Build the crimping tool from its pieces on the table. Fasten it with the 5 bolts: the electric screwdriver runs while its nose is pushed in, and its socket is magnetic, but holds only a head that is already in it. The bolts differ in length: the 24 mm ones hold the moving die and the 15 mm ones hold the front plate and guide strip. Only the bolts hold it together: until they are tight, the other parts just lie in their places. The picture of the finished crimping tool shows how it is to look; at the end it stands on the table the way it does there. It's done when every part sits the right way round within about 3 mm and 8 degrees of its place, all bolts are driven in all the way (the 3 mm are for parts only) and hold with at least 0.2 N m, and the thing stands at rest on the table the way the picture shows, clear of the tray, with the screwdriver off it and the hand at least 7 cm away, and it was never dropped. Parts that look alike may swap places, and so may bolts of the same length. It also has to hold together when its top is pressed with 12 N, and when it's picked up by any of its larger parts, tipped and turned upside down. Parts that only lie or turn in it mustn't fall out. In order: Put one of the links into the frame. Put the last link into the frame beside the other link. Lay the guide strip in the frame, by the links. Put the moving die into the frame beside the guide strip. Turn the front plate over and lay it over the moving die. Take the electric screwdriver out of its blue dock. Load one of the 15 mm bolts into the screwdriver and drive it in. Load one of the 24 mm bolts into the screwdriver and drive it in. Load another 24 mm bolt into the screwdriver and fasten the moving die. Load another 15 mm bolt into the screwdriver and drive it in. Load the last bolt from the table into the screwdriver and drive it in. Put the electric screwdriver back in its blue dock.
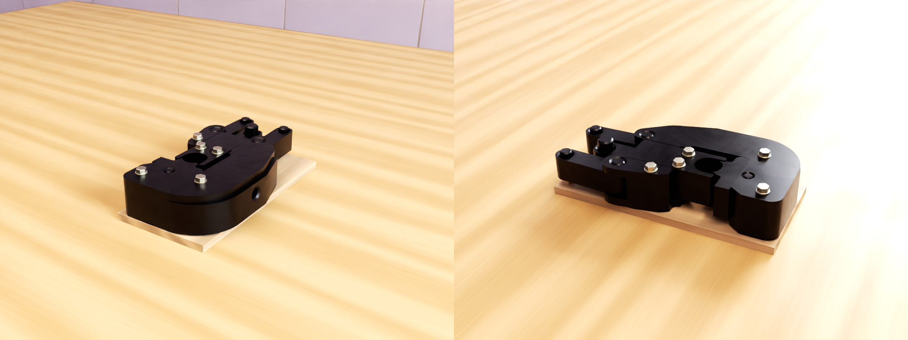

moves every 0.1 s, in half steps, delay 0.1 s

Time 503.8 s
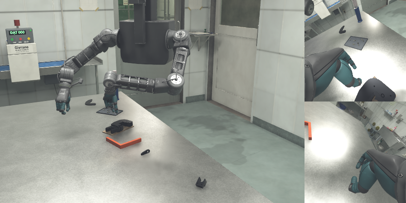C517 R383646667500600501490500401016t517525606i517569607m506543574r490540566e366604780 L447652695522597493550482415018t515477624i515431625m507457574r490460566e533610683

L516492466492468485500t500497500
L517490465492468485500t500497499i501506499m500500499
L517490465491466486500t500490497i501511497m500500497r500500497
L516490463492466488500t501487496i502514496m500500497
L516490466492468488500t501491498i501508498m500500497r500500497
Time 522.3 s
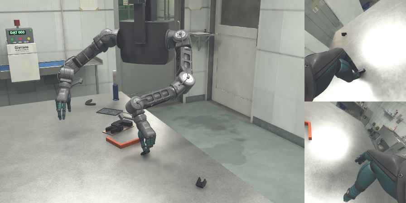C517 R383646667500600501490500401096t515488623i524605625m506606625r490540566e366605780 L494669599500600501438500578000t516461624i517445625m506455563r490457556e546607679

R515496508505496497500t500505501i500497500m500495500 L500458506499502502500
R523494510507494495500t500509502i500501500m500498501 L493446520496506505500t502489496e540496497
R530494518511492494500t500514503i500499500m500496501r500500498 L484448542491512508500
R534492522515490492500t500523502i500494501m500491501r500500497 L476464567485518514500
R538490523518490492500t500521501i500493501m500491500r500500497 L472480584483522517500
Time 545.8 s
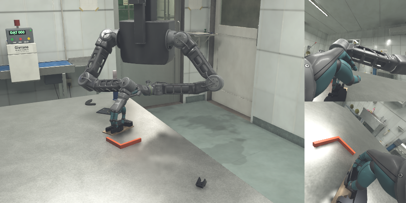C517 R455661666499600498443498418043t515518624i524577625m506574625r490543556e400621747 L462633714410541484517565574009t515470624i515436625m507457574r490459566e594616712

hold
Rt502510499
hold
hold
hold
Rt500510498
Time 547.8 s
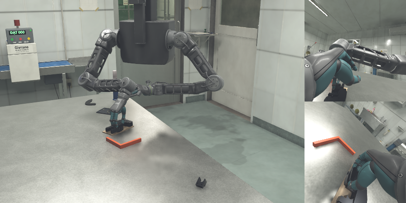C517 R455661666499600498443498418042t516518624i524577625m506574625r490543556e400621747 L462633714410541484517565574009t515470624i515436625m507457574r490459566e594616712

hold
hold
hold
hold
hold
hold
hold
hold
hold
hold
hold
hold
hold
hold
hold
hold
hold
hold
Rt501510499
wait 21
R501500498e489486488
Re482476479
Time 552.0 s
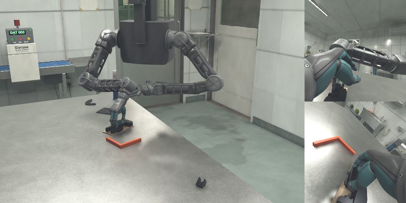C517 R455661666499600498443498418043t515518624i524577625m506574625r490543556e400621747 L462633714410541484517565574009t515470624i515436625m507457574r490459566e594616712

Re482474479
R504500501498502506500
R510504504495504512500
R514506505495504512500
R509506502
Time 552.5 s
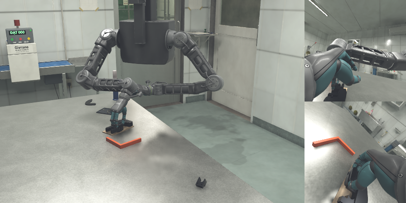C517 R456661666494600496442494419043t515518624i524577625m506574625r490543556e399617742 L462633714410541484517565574009t515470624i515436625m507457574r490459566e594616712

R500506500
R497502497
R498502499502498501500
hold
R500500503
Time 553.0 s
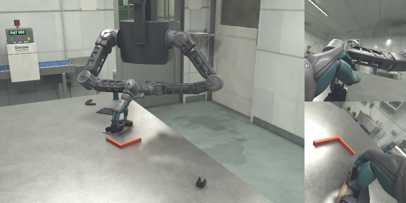C517 R457662666491600496442491419042t515517624i524577625m506573625r490543556e401617742 L462633714410541484517565574009t515470624i515436625m507457574r490459566e594616712

R500500506497498500500
R500502506
R500502503499500502500
R500504500
hold
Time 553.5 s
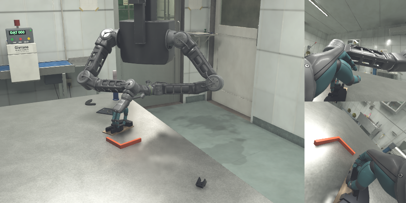C517 R457662667491599494443490418042t515517624i524577625m506573625r490543556e400617742 L462633714410541484517565574009t515470624i515436625m507457574r490459566e594616712

R500504500
R502506501
R502508501
R500500500
hold
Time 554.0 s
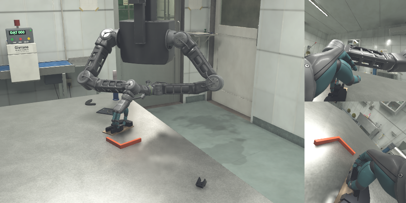C517 R457663667490599494443489419042t515517624i524576625m506573625r490543556e401617742 L462633713410541484517565574009t515470624i515436625m507457574r490459566e594616712

hold
hold
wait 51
Rt500511498
hold
hold
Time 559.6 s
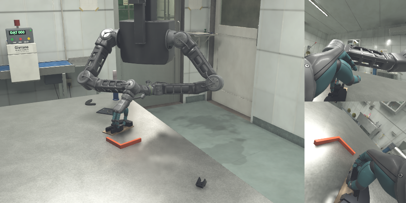C517 R457662667490599494443490419042t515518624i524577625m506573625r490543556e401617742 L462633714410541484517565574009t515470624i515436625m507457574r490459566e594616712

Rt501510498
hold
hold
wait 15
Rm501497499
Rt502510499
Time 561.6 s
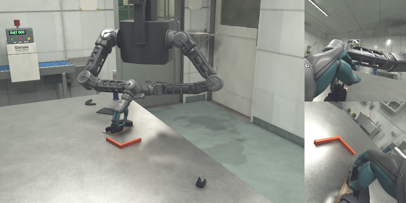C517 R457662667490599494443490419042t515518624i524577625m506573625r490543556e401617742 L462633714410541484517565574009t515470624i515436625m507457574r490459566e594616712

hold
hold
hold
Rt500511499
R500498500
R500494500
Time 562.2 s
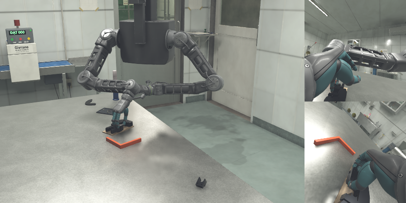C517 R457662667490599494443490419043t516517624i524577625m506574625r490543556e401617742 L462633714410541484517565574009t515470624i515436625m507457574r490459566e594616712

R500494500
R500496500
hold
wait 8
Rt501510498
hold
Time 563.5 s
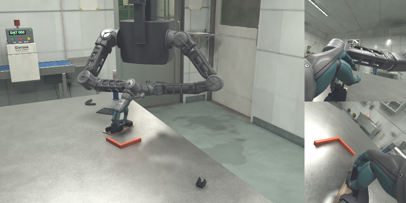C517 R457661667490599494443490419043t516518624i524577625m506574625r490543556e401617742 L462633714410541484517565574009t515470624i515436625m507457574r490459566e594616712

hold
hold
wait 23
Rt502510499
hold
hold
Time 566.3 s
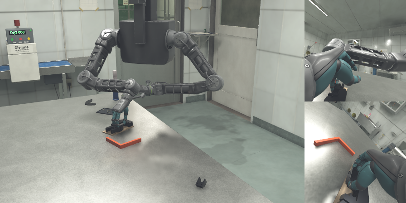C517 R457661667490599494443490419043t516517624i524577625m506574625r490543556e401617742 L462633714410541484517565574009t515470624i515436625m507457574r490459566e594616712

Rt500511499
hold
hold
hold
hold
hold
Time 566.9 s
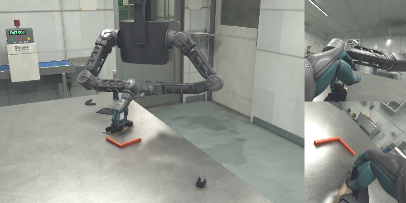C517 R457661667490599494443490419043t516518625i524577625m506574625r490543556e401617742 L462633714410541484517565574009t515470624i515436625m507457574r490459566e594616712

hold
hold
Rm500497500
hold
hold
Rt501510498
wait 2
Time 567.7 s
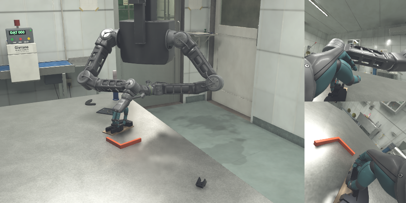C517 R457661667490599494443490419042t516518625i524577625m506574626r490543556e401617742 L462633714410541484517565574009t515470624i515436625m507457574r490459566e594616712

hold
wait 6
Rt500510499
hold
Rm501496499
hold
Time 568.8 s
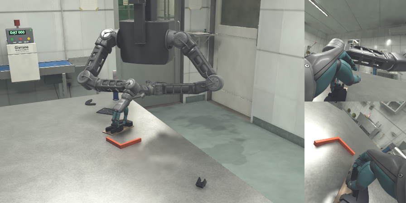C517 R457661667490599494443490419043t515518624i524577625m506574626r490543556e401617742 L462633714410541484517565574009t515470624i515436625m507457574r490459566e594616712

hold
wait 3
Rt501510498m500496499
hold
hold
hold
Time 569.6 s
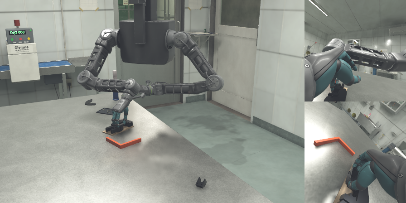C517 R457661667490599494443490419043t515518624i524577625m506574626r490543556e401617742 L462633714410541484517565574009t515470624i515436625m507457574r490459566e594616712

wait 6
R500500500501500498500
R497502500502502491500
R496502499502502489500
R496504499501502493500t502510499
R500504500501500498500
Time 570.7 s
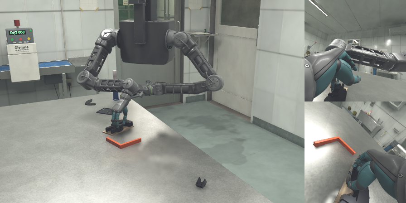C517 R457662667496600496442494419043t515518624i524577625m506574626r490543556e400618743 L462633714410541484517565574009t515470624i515436625m507457574r490459566e594616712

R501502498
R498502499501498498500t500510499
R497504500
R499504502500498500500
R500504503499498502500t500511498
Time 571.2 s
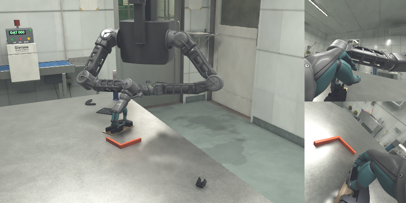C517 R457662667497600496442495418043t516517624i524577625m506573625r490543556e399618744 L462633714410541484517565574009t515470624i515436625m507457574r490459566e594616712

R502506504497500503500
hold
R500500500
Rt501510499
hold
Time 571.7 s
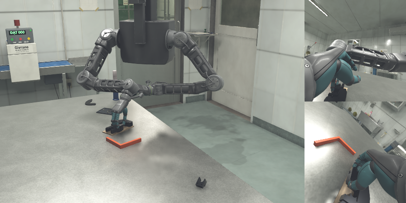C517 R457662667495600495443493418042t516517624i524577625m506573625r490543556e399618744 L462633714410541484517565574009t515470624i515436625m507457574r490459566e594616712

hold
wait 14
Rt500511498
hold
hold
Rt501510499
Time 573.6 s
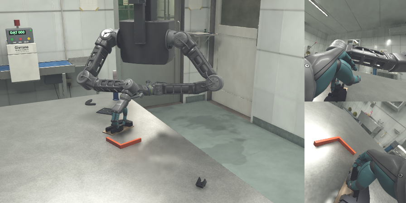C517 R457662667495600495443493418042t515518624i524577625m506573625r490543556e399618744 L462633714410541484517565574009t515470624i515436625m507457574r490459566e594616712

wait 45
Rm500496499
hold
hold
hold
hold
hold
hold
hold
hold
hold
hold
hold
R499500502
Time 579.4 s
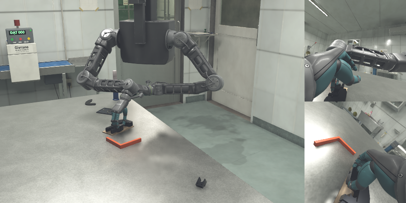C517 R457662667495600495443493418043t516517624i524577625m506573625r490543556e399618744 L462633714410541484517565574009t515470624i515436625m507457574r490459566e594616712

R500496503
R500494503
R500494500
hold
hold
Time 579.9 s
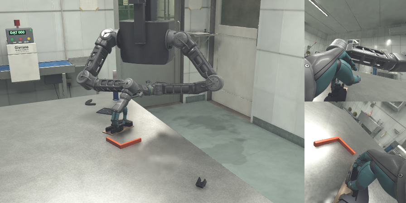C517 R457661667495600495443493418042t516517624i524577625m506573625r490543556e399618744 L462633714410541484517565574009t515470624i515436625m507457574r490459566e594616712

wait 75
Ri499494500
hold
Rt500511498
hold
hold
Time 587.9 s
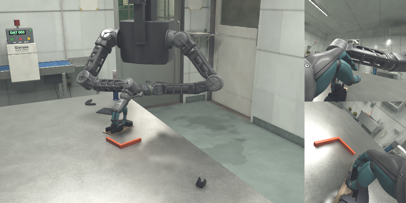C517 R457661667495600495443493418042t516518624i524577626m506573625r490543556e399618744 L462633714410541484517565574009t515470624i515436625m507457574r490459566e594616712

hold
R498502499500502497500t501510499
R498504499501504496500
R500506500501502498500
R500504500
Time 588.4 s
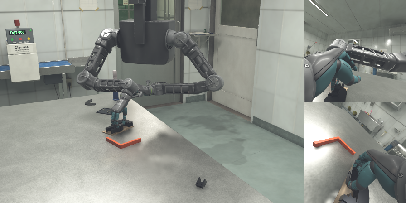C517 R457662667497600495441494419042t515518624i524577626m506573625r490543556e399618744 L462633714410541484517565574009t515470624i515436625m507457574r490459566e594616712

R497502497500498500500
hold
R497502500
R499502502500498500500
R500504503499498502500
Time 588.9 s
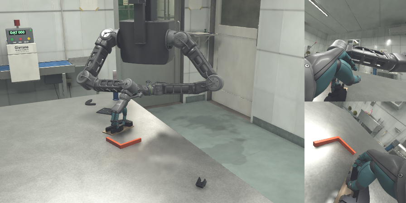C517 R456662667497600495442494419042t515517624i524577626m506573625r490543556e399618744 L462633714410542484517565574009t515470624i515436625m507457574r490459566e594616712

Rt501511498
R500504500499500502500
R500506500
R500500500
Rt501510499m501498500
